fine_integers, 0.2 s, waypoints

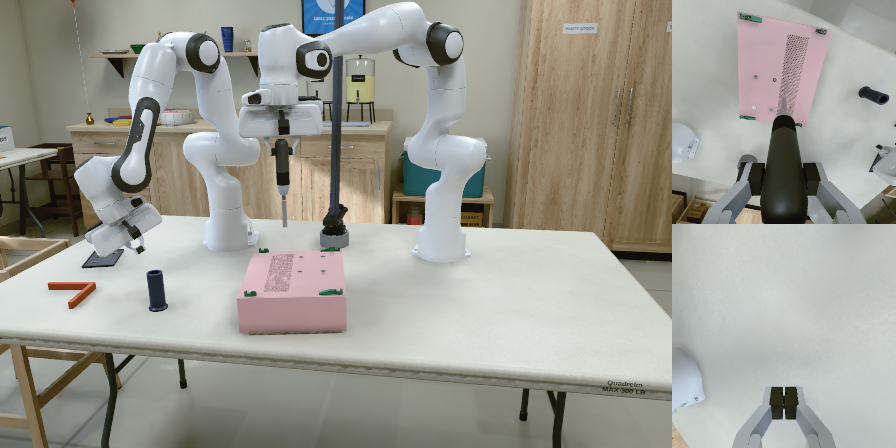R 376 -510 91, -14 38 -91, 69 -62 -37, 2. L 480 -40 404, 0 1 -100, 34 -94 0, 32. Camera 1748 316 617, -94 -17 -29, -17 99 -1
37580,-50984,9094,-25060,-10556,-231,177,47977,-3984,40400,-30896,-5436,-70,3249

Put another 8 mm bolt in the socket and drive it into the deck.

39276,-47468,9917,-25077,-8512,120,42,47961,-3991,40508,-30905,-5439,-60,35
